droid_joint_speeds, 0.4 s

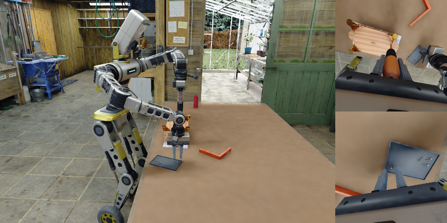R joints 77 42 -99 69 -93 70 -85, 522 -296 43, -1 0 -100, -92 -39 1, 22. L joints 109 -6 -105 63 -65 84 83, 464 -84 276, 0 -1 -100, 29 -96 1, 34. Torso joints 417. Base. Camera 850 -1301 646, -34 88 -32, 93 36 0

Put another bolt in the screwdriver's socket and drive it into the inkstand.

[0.00, 0.00, 0.00, 0.00, 0.00, 0.00, 0.00, 0.80, 0.00, 0.00, 0.00, 0.03, 0.00, -0.01, 0.02, 0.78, 0.000, 0.000, 0.000, 0.000]
